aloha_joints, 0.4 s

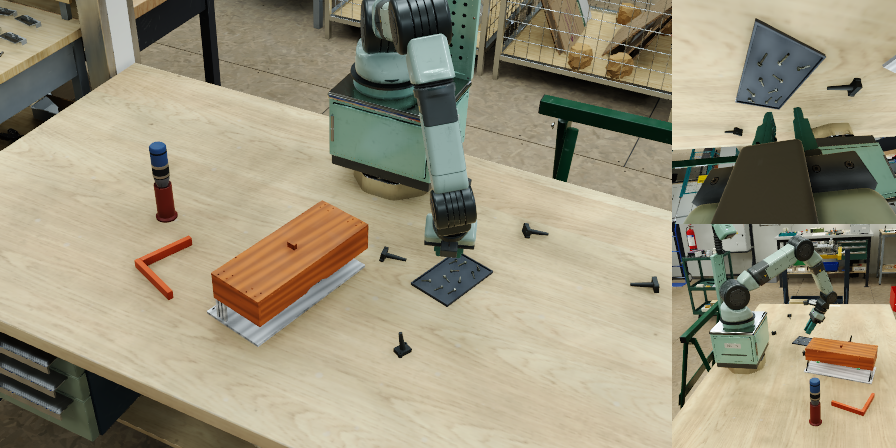R joints -33 59 8 95 4 57 17, 286 250 79, -50 -18 -85, 34 -94 0, 28. Camera 1664 733 1239, -70 -38 -61, -47 88 0
[-0.573, 1.022, 0.143, 1.657, 0.068, 1.002, 0.292, 0.29]

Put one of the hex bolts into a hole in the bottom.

[-0.625, 1.100, 0.145, 1.536, -0.072, 1.167, 0.156, 0.29]
